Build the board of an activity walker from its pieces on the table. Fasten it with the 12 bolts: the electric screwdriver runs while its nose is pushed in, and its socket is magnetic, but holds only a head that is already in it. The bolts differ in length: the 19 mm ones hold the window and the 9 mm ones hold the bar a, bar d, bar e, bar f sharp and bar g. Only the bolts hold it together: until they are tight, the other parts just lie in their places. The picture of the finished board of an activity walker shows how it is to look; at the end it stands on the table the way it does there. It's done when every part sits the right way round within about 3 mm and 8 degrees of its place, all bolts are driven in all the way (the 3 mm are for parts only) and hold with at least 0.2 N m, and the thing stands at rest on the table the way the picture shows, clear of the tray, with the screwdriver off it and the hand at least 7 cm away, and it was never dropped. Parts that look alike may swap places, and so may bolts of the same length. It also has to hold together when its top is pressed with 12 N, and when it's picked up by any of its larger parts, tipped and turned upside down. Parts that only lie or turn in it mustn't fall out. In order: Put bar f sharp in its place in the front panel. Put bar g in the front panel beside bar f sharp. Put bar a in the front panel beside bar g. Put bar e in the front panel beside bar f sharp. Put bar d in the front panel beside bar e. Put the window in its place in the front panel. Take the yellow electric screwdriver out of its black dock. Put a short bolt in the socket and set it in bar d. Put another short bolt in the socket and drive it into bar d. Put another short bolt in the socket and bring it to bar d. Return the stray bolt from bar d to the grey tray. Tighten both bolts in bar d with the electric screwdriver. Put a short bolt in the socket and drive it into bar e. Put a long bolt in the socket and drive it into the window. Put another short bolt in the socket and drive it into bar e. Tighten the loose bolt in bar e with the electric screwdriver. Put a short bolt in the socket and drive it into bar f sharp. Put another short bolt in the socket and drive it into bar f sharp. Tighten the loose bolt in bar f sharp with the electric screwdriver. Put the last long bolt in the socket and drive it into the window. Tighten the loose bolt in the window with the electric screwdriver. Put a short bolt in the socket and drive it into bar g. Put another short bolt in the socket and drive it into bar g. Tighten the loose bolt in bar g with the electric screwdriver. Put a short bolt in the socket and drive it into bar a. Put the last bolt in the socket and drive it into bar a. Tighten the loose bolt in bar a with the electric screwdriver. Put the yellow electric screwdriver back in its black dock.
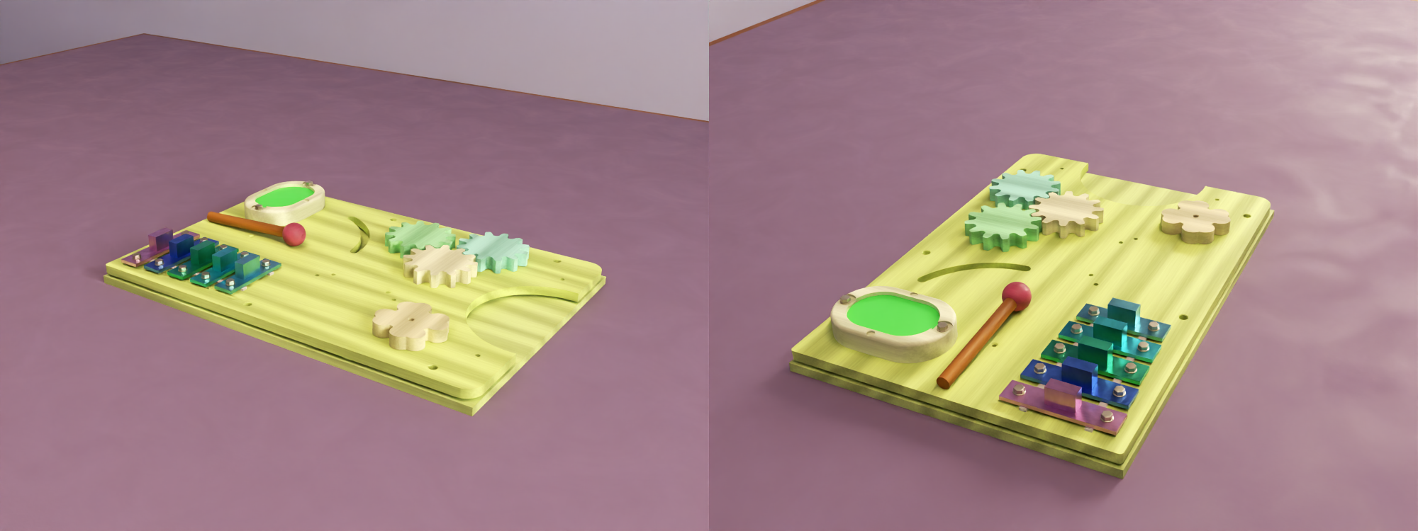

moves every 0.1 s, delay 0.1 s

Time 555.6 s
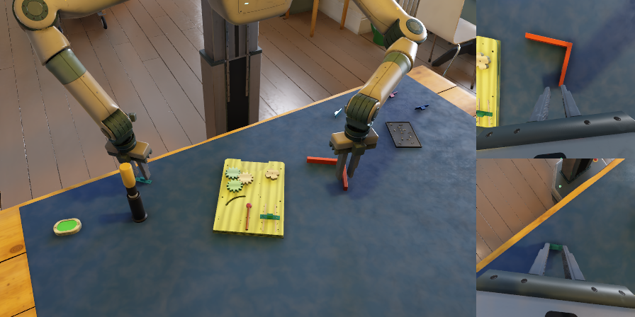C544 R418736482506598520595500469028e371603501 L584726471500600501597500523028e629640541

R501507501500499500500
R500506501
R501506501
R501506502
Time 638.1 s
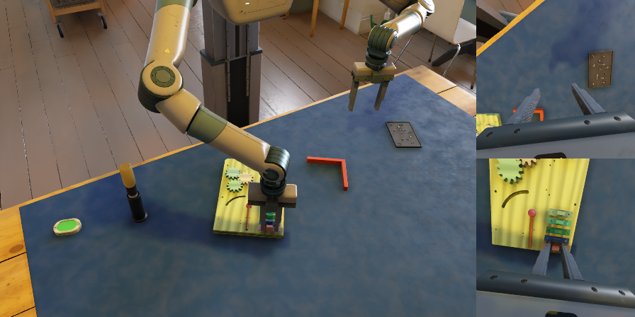C544 R522736428501600501600499490028e451631458 L611708537500600500600500505082e660646606

R486470495500511500538
R472470490500521500500
R459478485500529500500
R451489482500535500500
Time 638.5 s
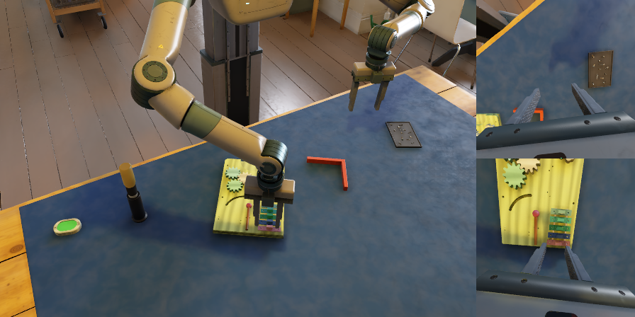C544 R519728426501600500598499480063e446627458 L611708537500600500600500505082e660646606

R447497479500538500500
R447501479500539500500
R448502478500539500500
R448501478500539500500
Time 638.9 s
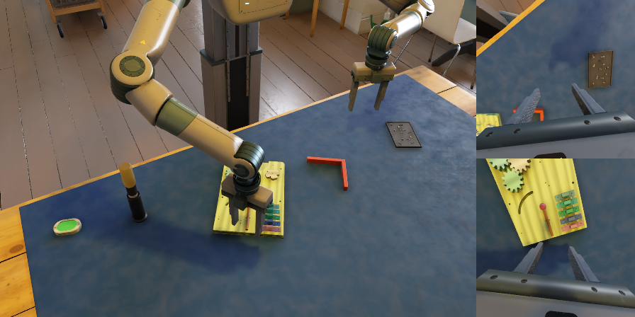C544 R503726420501600500582499443066e434625460 L611708537500600500600500505082e660646606

R448499478500539501500
R448499479500539501500
R449500479500539501500
R449500479500539500500
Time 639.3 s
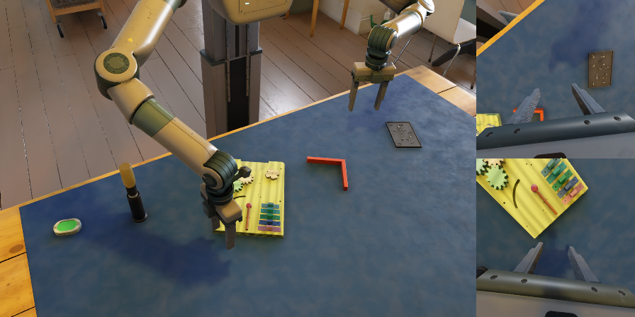C544 R486726412501600501551500414066e425624462 L611708537500600500600500505082e660646606

R450500479500539500500
R449499479499539500500
R448500480500538501500
R447499479500538501500
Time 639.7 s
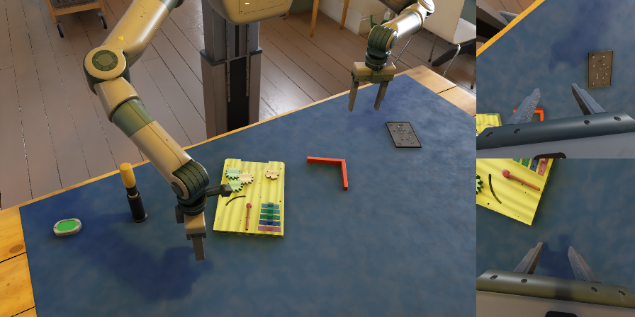C544 R470727405501600501509501400066e419624465 L611708537500600500600500505082e660646606

R449499478500539501500
R449498478499539501500
R450499478499539501500
R450499480499539500500
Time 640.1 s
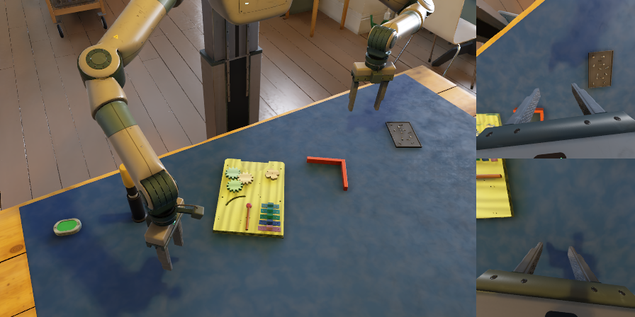C544 R453727398500600501466501406066e415624466 L611708537500600500600500505082e660646606

R451500483499539500500
R451500488499539501500
R450500492500539501500
R451500497500539501500
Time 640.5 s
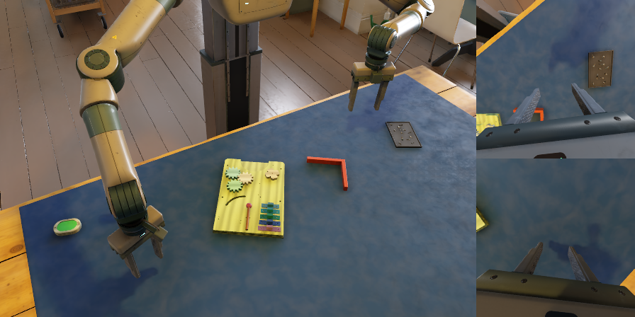C544 R437727392501600501429501429066e415625467 L611708537500600500600500505082e660646606

R452500502500539501500
R454500507499539501500
R453500511499538501500e482495508
R454499516499538500500
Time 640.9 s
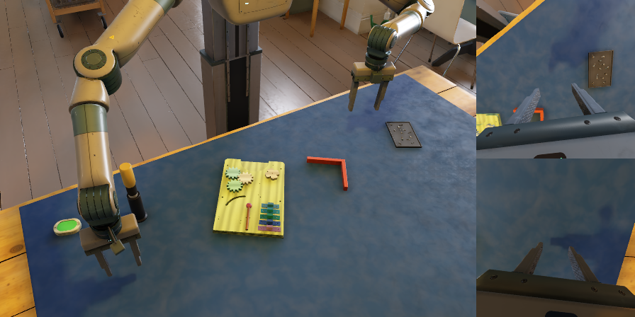C544 R421728392500600501406501466066e412625469 L611708537500600500600500505082e660646606

R456499521500539500500
R457498527500539500500
R457498531500539500500
R458498535500539501500
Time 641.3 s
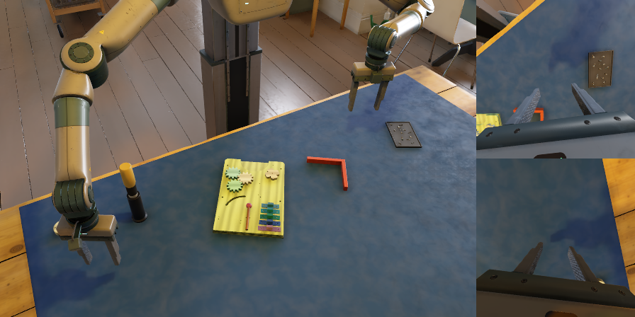C544 R407728397500600501400500509066e402622474 L611708537500600500600500505082e660646606

R459498538500539500500
R460498540500539500500
R460498541500539500500
R461499541500539500500
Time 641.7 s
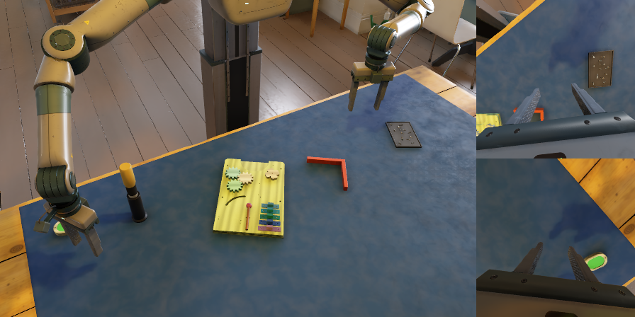C544 R393728409500600500414500551066e390617482 L611708537500600500600500505082e660646606

R461499541500539500500
R462500541500539500500
R462501541500539500500
R465506537500536500500
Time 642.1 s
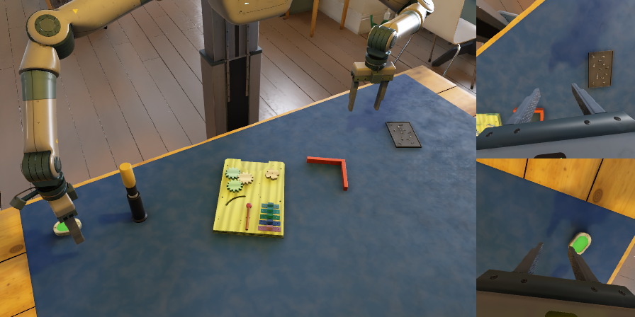C544 R381729421500600500443500582066e380611491 L611708537500600500600500505082e660646606

R470512532500531500500
R478517523500522500500
R487519514
R494515507
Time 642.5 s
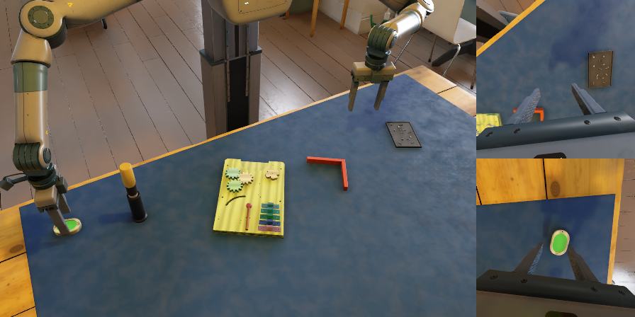C544 R370732432500600500477500597066e375608496 L611708537500600500600500505082e660646606

hold
R500502501500500500500
hold
hold
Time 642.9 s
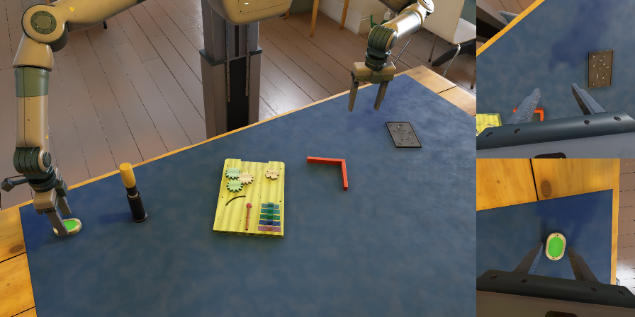C544 R369736434500600500481500598066e376611496 L611708536500600500600500505082e660646606

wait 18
R501500501
R501503501
R501505501500501500500
R500506501
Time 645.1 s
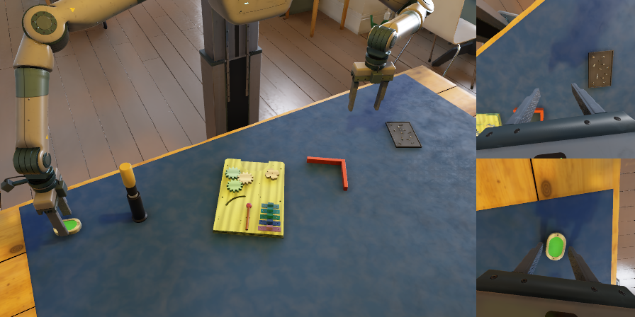C544 R369737433500600500481500598066e376611496 L611708537500600500600500505082e660646606

R500507501
R500507502
R501506502
R501505502
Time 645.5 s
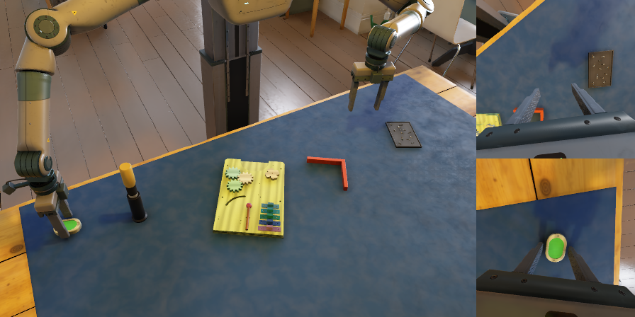C544 R369739433501600500482500598066e377613495 L611708537500600500600500505082e660646606

R501504501
hold
hold
hold
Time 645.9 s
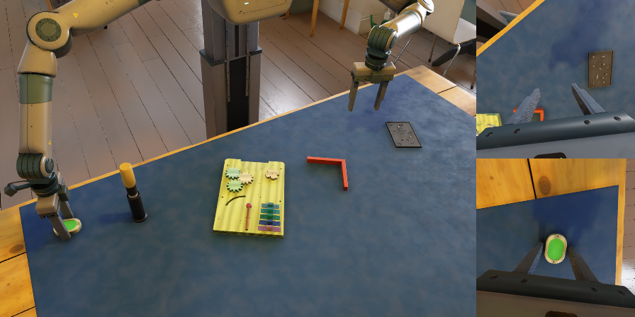C544 R369741434500600500482500598066e378615494 L611708537500600500600500505082e660646606

R500499501499500500460
R500499501500500500460
R500498501500500500460
R500498501500500500490
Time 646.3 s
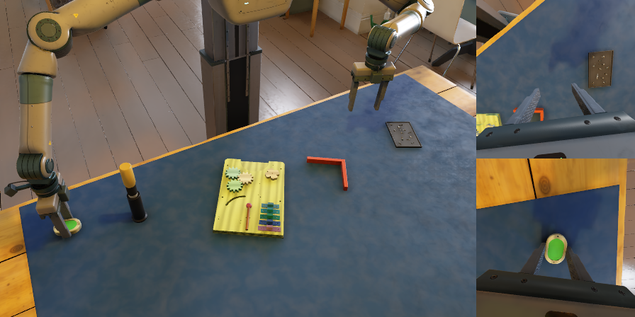C544 R369741433500600500482500598051e378615494 L611708537500600500600500505082e660646606

R501498501500500500490
R500498501499500500490
hold
hold
R501499501500500500500
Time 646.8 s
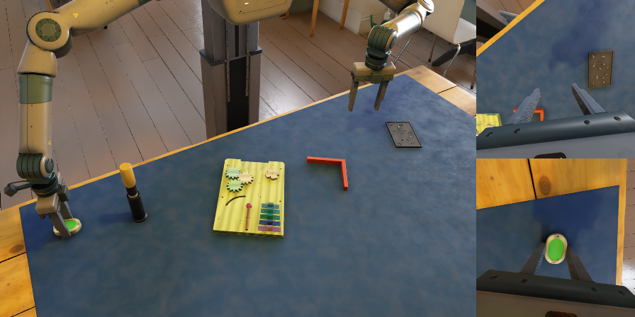C544 R369741433501600500482500598051e378615495 L611708537500600500600500505082e660646606

hold
R501499501
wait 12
R500495501
R500490502
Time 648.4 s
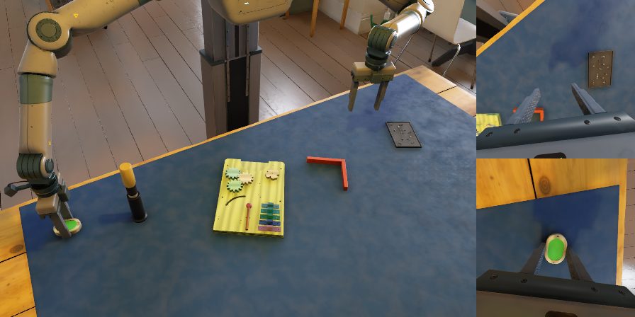C544 R369741433501600500482500598051e378615494 L611708537500600500600500505082e660646606

R502478501499501499500
R506465500498502496500
R514454495495506490500
R525450488492510481500
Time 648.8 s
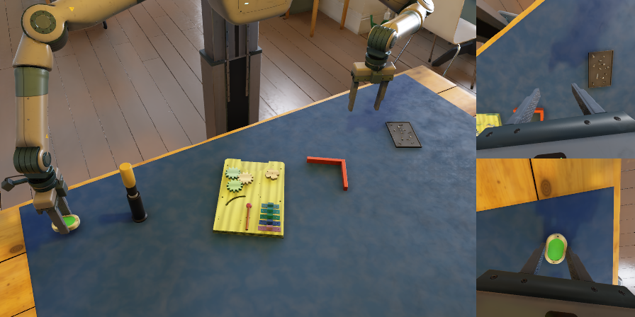C544 R370735433502600498483502599051e376610496 L611708536500600500600500505082e660646606

R535452483489514474500
R539457480488516470500
R541460480489516468500
R540462480490516467500
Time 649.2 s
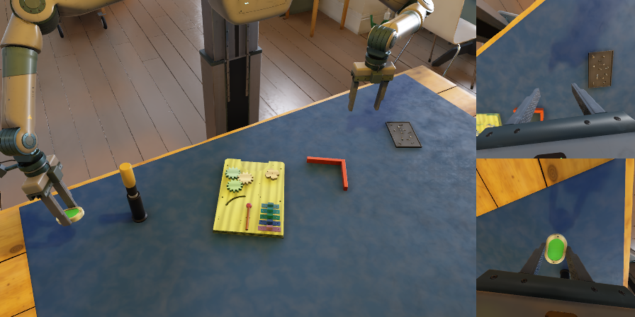C544 R380720428527595486500515599051e370601502 L611708537500600500600500505082e660646606

R540461480491515466500
R539460479491515466500
R538459479492514465500
R537458479493513465500
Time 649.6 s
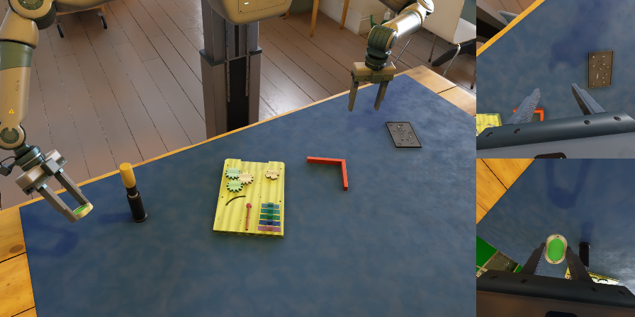C544 R393708422555578470523520595051e369599504 L611708537500600500600500505082e660646606

R537458480495511464500
R536457480495510464500
R534458482496508465500
R531461484497507468500
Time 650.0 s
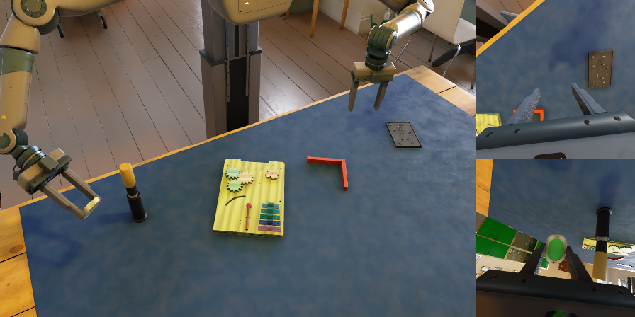C544 R405695415576550458542512590051e370602502 L611708537500600500600500505082e660646606

R525468487498505473500
R518476491498503480500
R511485495499502487500
hold
